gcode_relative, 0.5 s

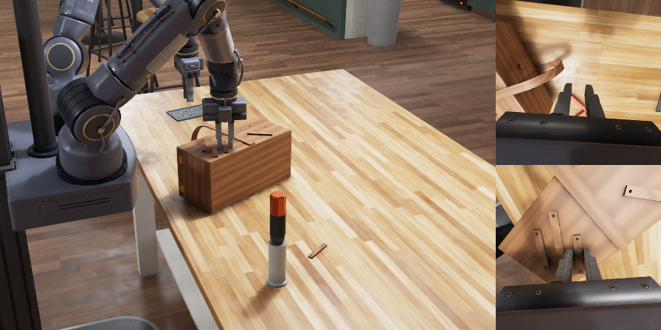R 418 -29 925, 0 0 -100, 97 -26 0, 17. L 394 230 971, 1 0 -100, 0 100 0, 20. Base. Camera -92 -1621 1673, 30 85 -44, 94 -34 -1

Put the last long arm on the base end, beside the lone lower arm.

T1 G91 G1 X-3.3 Y-23.8 Z60.8 A0.3 B-2.0 C-4.3 S26.3
